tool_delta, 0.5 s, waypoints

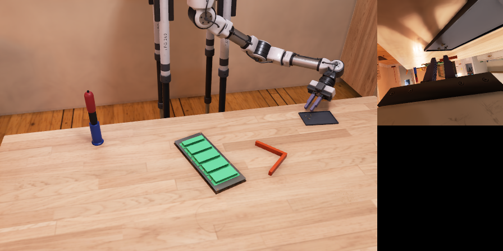R 541 851 1300, -59 56 -58, 70 0 -71, 17. Base. Camera 894, 0 59 81, 100 0 0

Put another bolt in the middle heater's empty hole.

R511506499442490464500
